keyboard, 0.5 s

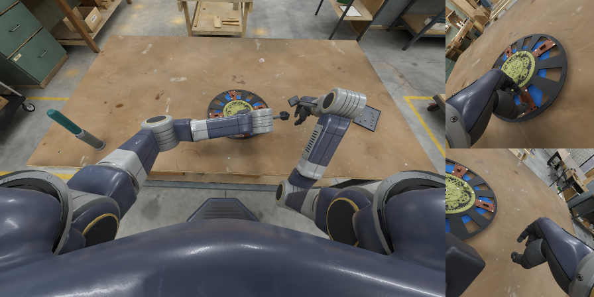R 300 489 376, 0 100 0, 18 0 98, 14, tips 15 27 124, 15 67 125, 6 44 74, -10 40 66, -22 39 59. L 100 562 380, -1 100 1, 23 1 -97, 10, tips 15 -29 124, 15 -63 126, 7 -45 63, -11 -43 56, -22 -42 51. Base. Head 0 64. Camera 1351, 0 90 44, 100 0 0

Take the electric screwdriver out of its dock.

R> x1 L> d1 r4 z4 thumb 0 1 0 index 1 -3 0 middle -1 1 9 ring 1 2 9 little 0 2 6
